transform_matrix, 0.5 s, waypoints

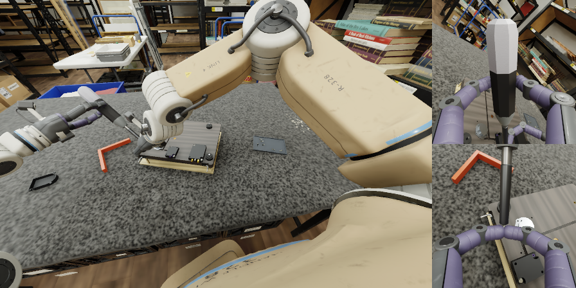R 533 1 891, 65 27 -71, 50 -86 13, 0, tips 0 -7 130, 0 6 131. L 623 80 1009, 54 -84 -4, -56 -39 73, 25, tips 0 21 145, 0 -21 146. Base. Head -29 46. Camera 106 -39 1255, 61 -34 -72, -49 -87 0
right matrix: 0.577 0.501 0.645 0.533 0.439 -0.856 0.272 0.001 0.689 0.126 -0.714 0.891; gripper: 0.000; thumb: 0.000 -0.007 0.130; index: 0.000 0.006 0.131
left matrix: 0.633 -0.557 0.537 0.623 0.372 -0.389 -0.843 0.080 0.679 0.733 -0.039 1.009; gripper: 0.025; thumb: 0.000 0.021 0.145; index: 0.000 -0.021 0.146
base: 0.000 0.000 0.000
head: -0.513 0.796

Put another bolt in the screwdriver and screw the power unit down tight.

right matrix: 0.573 0.422 0.702 0.533 0.441 -0.881 0.169 0.002 0.690 0.212 -0.691 0.891; thumb: 0.000 -0.004 0.128; index: 0.000 0.000 0.127
left matrix: 0.629 -0.565 0.534 0.623 0.361 -0.396 -0.844 0.080 0.688 0.724 -0.045 1.010; gripper: 0.011; thumb: 0.000 -0.008 0.130; index: 0.000 0.023 0.120
